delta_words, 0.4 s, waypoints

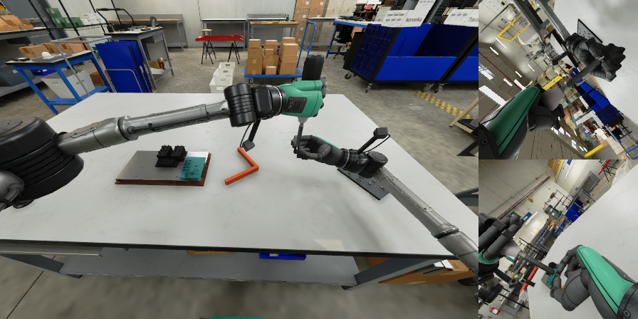R 160 304 361, -95 -7 -31, -32 0 95, 3, tips 17 34 106, 18 60 108, 7 43 73, -10 41 64, -21 39 58. L 174 166 415, 41 6 91, -91 -8 41, 0, tips 16 -62 116, 22 -47 118, 5 -32 116, -10 -38 75, -22 -36 73. Base. Head 2 29. Camera 429, 0 69 72, 100 1 0

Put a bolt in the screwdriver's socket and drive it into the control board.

R right 0 close 1t500500500i500500500m500500500r500499501l500500500 L left 1 up 13 near 2 tipaway 0 open 1t509488493i497511494m500500500r500498490l501497487 B500500500
